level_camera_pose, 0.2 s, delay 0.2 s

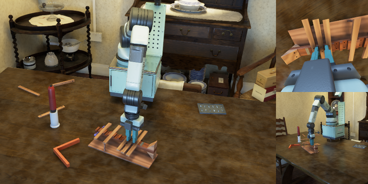R 9 1001 1255, 1 100 -1, -90 2 44, 21. Camera 1072, 2 51 86, 100 -4 0
R502750564501600499410502544021

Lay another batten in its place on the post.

R503746565501600499410502544060
